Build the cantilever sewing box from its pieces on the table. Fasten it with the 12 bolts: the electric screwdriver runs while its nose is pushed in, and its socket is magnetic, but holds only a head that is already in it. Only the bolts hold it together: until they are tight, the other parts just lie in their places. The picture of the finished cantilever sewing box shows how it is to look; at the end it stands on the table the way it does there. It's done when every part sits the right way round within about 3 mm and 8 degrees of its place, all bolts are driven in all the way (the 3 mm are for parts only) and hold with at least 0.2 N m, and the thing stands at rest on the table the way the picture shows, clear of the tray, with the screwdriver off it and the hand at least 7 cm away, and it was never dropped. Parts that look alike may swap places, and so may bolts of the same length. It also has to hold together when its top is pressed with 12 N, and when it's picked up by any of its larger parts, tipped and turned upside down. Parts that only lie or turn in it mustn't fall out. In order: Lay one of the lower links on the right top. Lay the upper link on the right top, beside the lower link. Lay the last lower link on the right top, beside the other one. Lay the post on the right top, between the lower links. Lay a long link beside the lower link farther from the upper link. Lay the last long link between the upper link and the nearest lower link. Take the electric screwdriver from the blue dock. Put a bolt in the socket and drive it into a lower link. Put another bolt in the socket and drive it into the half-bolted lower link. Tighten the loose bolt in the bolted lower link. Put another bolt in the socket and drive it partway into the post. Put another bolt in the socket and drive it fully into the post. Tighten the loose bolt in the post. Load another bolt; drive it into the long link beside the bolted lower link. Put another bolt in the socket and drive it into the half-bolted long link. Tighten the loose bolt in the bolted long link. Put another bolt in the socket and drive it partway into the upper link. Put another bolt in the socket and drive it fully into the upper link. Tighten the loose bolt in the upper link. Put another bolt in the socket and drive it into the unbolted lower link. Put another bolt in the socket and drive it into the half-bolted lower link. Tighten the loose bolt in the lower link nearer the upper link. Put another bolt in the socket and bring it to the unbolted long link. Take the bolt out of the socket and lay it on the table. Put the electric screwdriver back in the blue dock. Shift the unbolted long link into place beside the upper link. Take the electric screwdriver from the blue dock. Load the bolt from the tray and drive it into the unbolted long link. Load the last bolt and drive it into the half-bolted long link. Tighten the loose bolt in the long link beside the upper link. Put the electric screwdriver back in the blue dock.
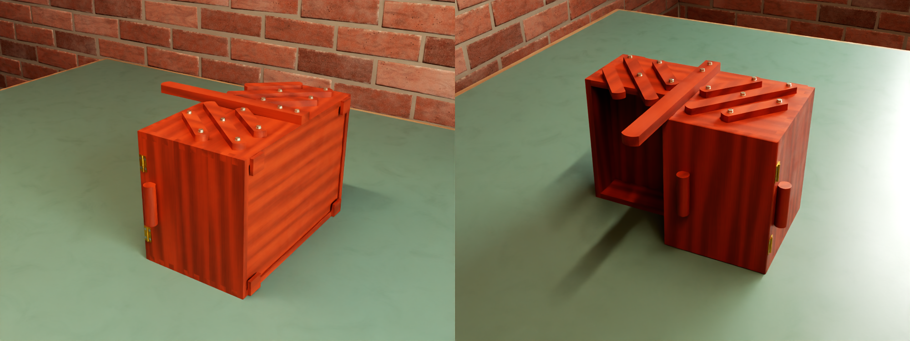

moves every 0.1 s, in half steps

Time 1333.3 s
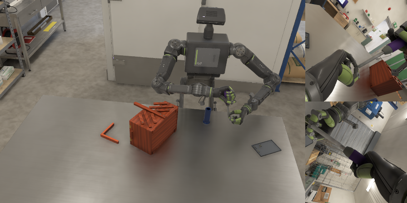C537 R619759602563508423577486562000t535564603i519537569m505536568r491533564l478538555e513776667 L617802619401509492492493599000t518460606i520446608m507455563r490457556l478458551e710789705

Rt499503498i502507488 Lt500505500i500495500
Li499497500m500501504r500501502l500501502
Lm500501506r500502506l500501503
Rt499502499m501508491 Lm499500507r500501504l501503504
Lm499500506r500503504l501501505
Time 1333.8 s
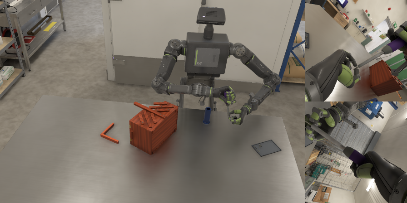C537 R619759602563508423577486562000t535564602i520537569m505536568r491533563l478538555e513776667 L617802619401509492492493599001t518465606i519442608m507456568r490459560l478460554e710789705

Lm500500505r500502504l500500503
Ll500500503
Lm500500502
Rm500508491 L501498502m500500502r500500502l500500502
L504498502r500499501
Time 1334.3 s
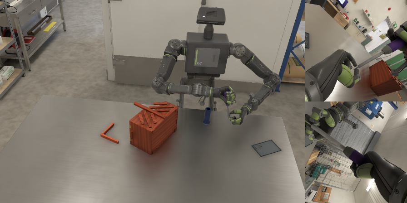C537 R619759602563508423577486562000t535564603i520537569m506536568r491533563l478538555e513776667 L617802619401509492491493599001t518465606i519442608m506456573r490461564l479461558e710789706

L508496504r500499501l500500501
L514494504r500499501
R498484504500500503500 L522500505i499500500
R499468506498502507500 L529506504499502498500
R501446507496504511500 L536508496496510493500e505494503
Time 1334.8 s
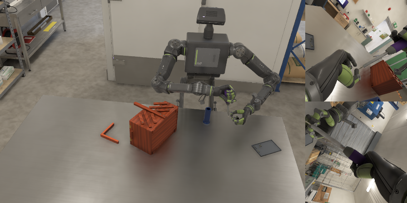C537 R619757602563508423578488562000t535564603i520537569m506536568r491533563l478538555e512772666 L622802619401509492492493599001t518465606i518442608m507457574r490460566l478461560e710789709

R503428510493506516500 L540508485493520482500
R500408510491508520500 L542508476490528475500
R495398512491510523500 L542508473489534471500
R465414508494510521500 L542506473489536468500
R429444502497508513500m499508491 L542506473490536466500
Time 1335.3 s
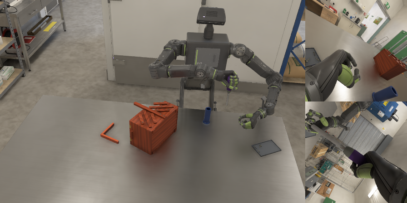C537 R619736604555512418582506556000t535564603i520537569m506536568r491533563l478538555e506743662 L633806614405529514514501599001t518465606i518442608m507457574r490460566l478461560e711783700

R401472493499506506500 L541508471491532464500
R393488490500506503500 L543508470492524460500
R393496487500506500500i501508489 L547510472498508457500
R395498489500504500500m500508491 L546510475503490456500
R395498489500504500500 L540510480507476458500
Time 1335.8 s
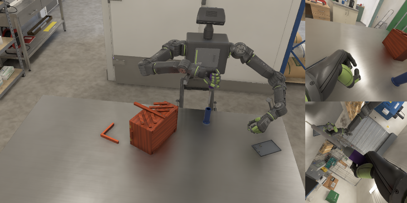C537 R589732601549513414586510551000t535564603i520537569m505536568r491533563l478538555e490746672 L648811606428563528531494595001t518465606i518442608m507457574r490460566l478461560e710775688

R393498487500504500500 L532506482508468462500
R392498488501504502500 L526506484507462468500
R392498488503506500500 L521506488507460474500
R390498487502506499500 L518506490507458474500
R390498487500504500500 L516506492506456476500
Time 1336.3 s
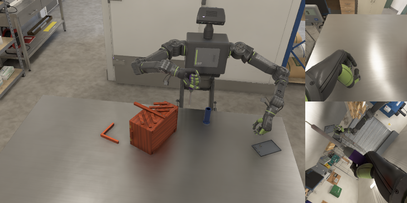C537 R560732597545513412588510547000t535564603i520537569m505536568r491533563l478538555e479751683 L656814601443581511494482598001t518465606i518442608m507457574r490460566l478461560e714766689

R390498487501504502500m501508491 L516506492506456476500
R393498487501506502500 L516506492506456476500
R395500486500506500500 L514504491506454476500e485498476
R396502487500506500500 L512506490506456479500
R395500489501506502500 L512506490506456479500
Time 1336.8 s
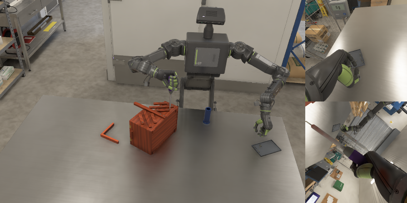C537 R530732593542513410590510543000t535564603i520537569m506536568r491533564l478538555e473752690 L661817597460591495451483585001t518465606i518442608m507457574r490460566l478461560e712765685

R395498489501506502500 L514506491508456478500
R392498488m500508491 L514504491506454476500
R395500489501504502500 L512508490506456476500
R396500487501506502500 L512512490508456478500
R400500486501506502500 L514514489508456478500
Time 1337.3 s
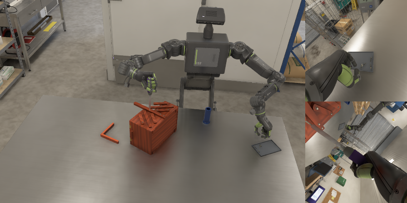C537 R500733590538513408591510539000t535564603i520537569m506536568r491533563l478538555e473749690 L665820594483598489418492557001t518465606i518442608m507457574r490460566l478461560e701769674

R423506491 L514522491508464481500
R452514495501504502500 L511530494506472485500e458510468
R480516498 L507532499502482490500
R498512501 L504526502
R504506502 L501518504
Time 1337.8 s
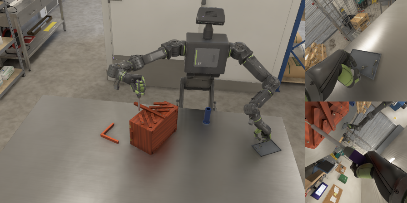C537 R488737588536513408592510537000t535564603i520537569m506536568r491533564l478538555e475747687 L667826592497599490407501537001t518465606i518442608m507457574r490460566l478461560e692772668

hold
hold
R503496503502500499500
hold
Ri502507488m499508491
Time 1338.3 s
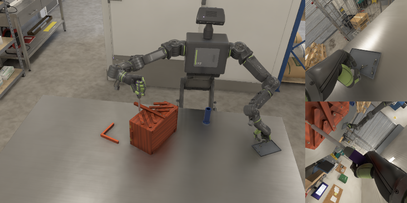C537 R488738588536513407592510537000t535564603i520537569m506536568r491533564l478538555e475748687 L667828592497599490407501537001t518465606i518442608m507457574r490460566l478461560e692773668

hold
hold
Rm500508491
Rt499502499
hold
hold
hold
Ri501507488
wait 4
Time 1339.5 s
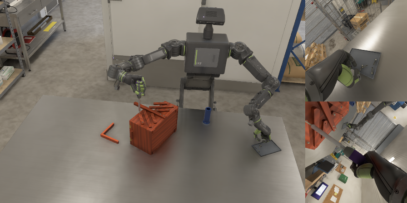C537 R488737588536513407592510537000t535564603i520537569m505536568r491533563l478538555e475748687 L667828592497599490407501537001t518465606i518442608m507457574r490460566l478461560e692773668

hold
hold
Rm501508491
hold
hold
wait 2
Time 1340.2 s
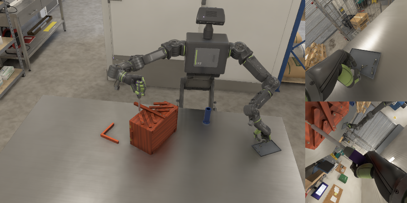C537 R488737588536513407592510537000t535564603i520537569m506536568r491533563l478538555e475748687 L667828592497599490407501537001t518465606i518442608m507457574r490460566l478461560e692773668

Rm500508491
Ri501508489
hold
hold
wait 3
R504498499
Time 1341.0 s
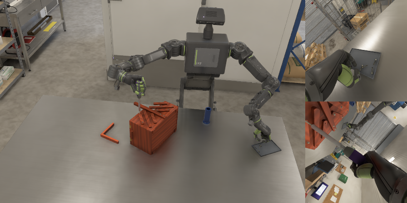C537 R488738588536513407592510537000t535564603i520537569m506536568r491533563l478538555e475748687 L667828592497599490407501537001t518465606i518442608m507457574r490460566l478461560e692773668

R506498495
R508500494m499508491
R508500494
R505500496
R503498497
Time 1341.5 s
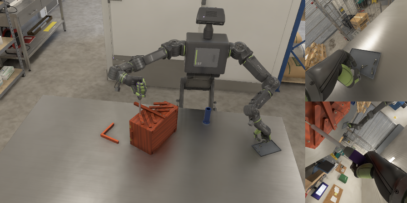C537 R489738586536513407592509537000t535564603i520537569m505536568r491533563l478538555e477747685 L667828592497599490407501537001t518465606i518442608m507457574r490460566l478461560e692773668

Rm500508491
R504498502
hold
R503498503
R503498503
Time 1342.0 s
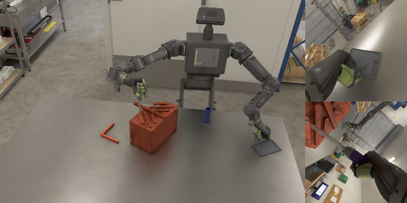C537 R489739585536513407592510537000t535564603i520537569m505536568r491533563l478538555e477747685 L667828592497599490407501537001t518465606i518442608m507457574r490460566l478461560e692773668

hold
R504498505
R504500505m501508491
R503500503
R503500503
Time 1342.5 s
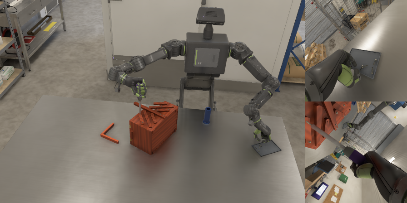C537 R489740585535513407592509537000t535564603i520537569m506536568r491533563l478538555e477748685 L667828592497599490407501537001t518465606i518442608m507457574r490460566l478461560e692773668

R503500503
R503502503
R503502503
R503500503m500508491
R503500503
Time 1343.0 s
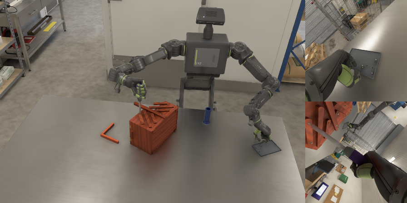C537 R489741585536513407592509537000t535564603i520537569m506536568r491533564l478538555e477748685 L667828592497599490407501537001t518465606i518442608m507457574r490460566l478461560e692773668

hold
R504498505i502507488
R504498505r499510489
hold
R503498503
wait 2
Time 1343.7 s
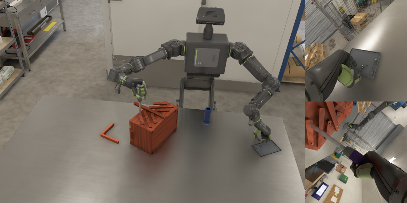C537 R489742585536513407592510537000t535563603i520537569m506536568r491533563l478538555e476749686 L667828592497599490407501537001t518465606i518442608m507457574r490460566l478461560e692773668

Rm499508491
hold
Ri501507489
hold
R503498503
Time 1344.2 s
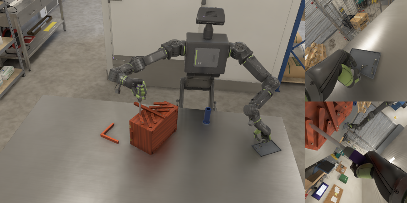C537 R489742585536513407592510537000t535563603i520537569m505536568r491533563l478538555e476749686 L667828592497599490407501537001t518465606i518442608m507457574r490460566l478461560e692773668

R503502503m500508491
R503506503
R503508500
R503512500
Rl500500499
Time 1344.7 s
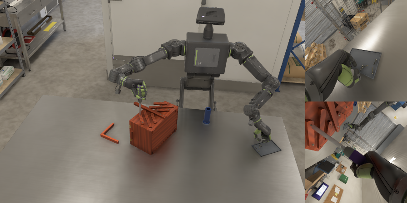C537 R489743585536514408592510537000t535563603i520537569m505536568r491533563l478538555e477750685 L668828592497599490407500537001t518465606i518442608m507457574r490460566l478461560e692773668

Rm501508491
L500498500
R502508499
hold
R501508502
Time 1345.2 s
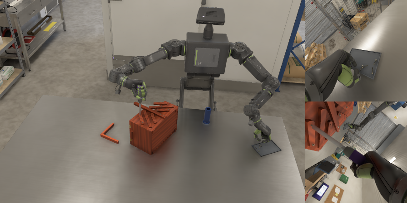C537 R489743585536514408592510537000t535563603i520537569m506536568r491533563l478538554e477749685 L668828592497599490407500537001t518465606i518442608m507457574r490460566l478461560e692773668

hold
R501510502
hold
hold
hold
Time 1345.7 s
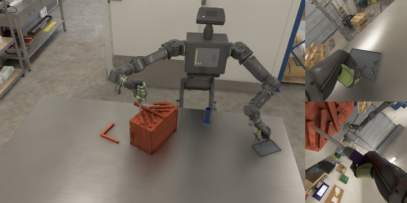C537 R489744585536514408592510537000t535563603i520537569m506536568r491533563l478538554e477750685 L668828592497599490407500537001t518465606i518442608m507457574r490460566l478461560e692773668

Rm500508491l501499501
hold
R501510502
hold
hold
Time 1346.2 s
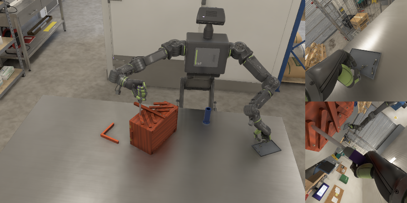C537 R489744585536514408592510537000t535563603i520537569m506536568r491533563l479537555e477750685 L668828592497599490407500537001t518465606i518442608m507457574r490460566l478461560e692773668

Rl500501500
hold
hold
hold
Rl499500500
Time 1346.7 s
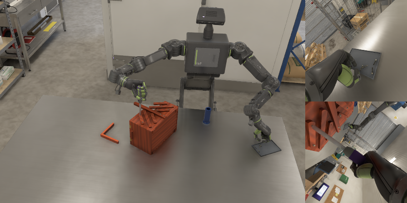C537 R489744585536514408592510537000t535563603i520537569m506536568r491533563l479538555e477750685 L668828592497599490407500537001t518465606i518442608m507457574r490460566l478461560e692773668

hold
R500510500
Rr500511490
R501508502
Rl501500500
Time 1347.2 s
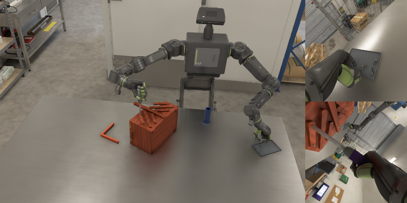C537 R489744585536514408592510537000t535563603i520537569m506536568r491533564l478538555e477750685 L668828592497599490407500537001t518465606i518442608m507457574r490460566l478461560e692773668

hold
Rr499510489
R500510503
hold
hold
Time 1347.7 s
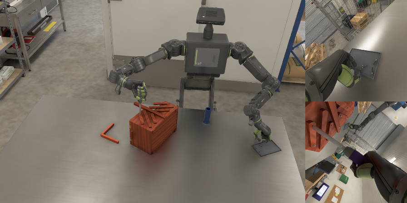C537 R489744585536514408592510537000t535563603i520537569m506536568r491533564l478538555e477750685 L668828592497599490407500537001t518465606i518442608m507457574r490460566l478461560e692773668

R500508500
hold
hold
Rl500500499
R501508502
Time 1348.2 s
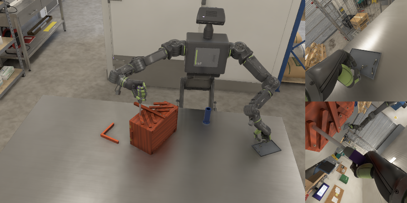C537 R489744585536514408592510537000t535563603i520537569m506536568r491533564l478538554e477750685 L668828592497599490407500537001t518465606i518442608m507457574r490460566l478461560e692773668

hold
R501510502
hold
hold
Rr499510488
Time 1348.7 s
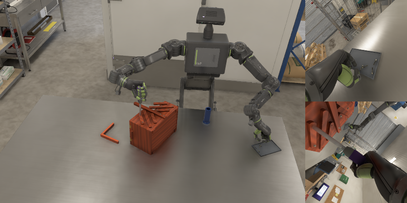C537 R489745585536514408592510537000t535563603i520537569m506536568r491533564l478538554e477750685 L668828592497599490407500537001t518465606i518442608m507457574r490460566l478461560e692773668

Rl500500501
hold
hold
hold
hold
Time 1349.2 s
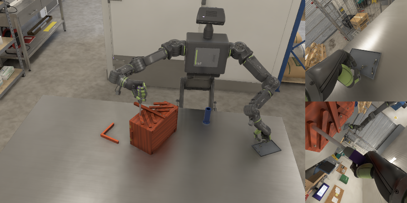C537 R489745585536514408592510537000t535563603i520537569m506536568r491532563l478538555e477750685 L668828592497599490407500537001t518465606i518442608m507457574r490460566l478461560e692773668

hold
R498510501
hold
R501508502
hold
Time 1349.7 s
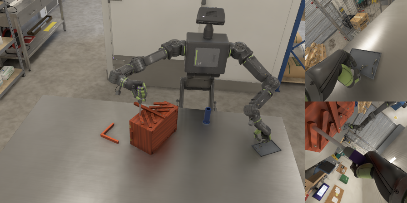C537 R489745585536514408592510537000t535563603i520537569m506536568r491532563l478538555e477750685 L668828592497599490407500537001t518465606i518442608m507457574r490460566l478461560e692773668

hold
Rl500500499
R501510502
hold
R500508500r500510489
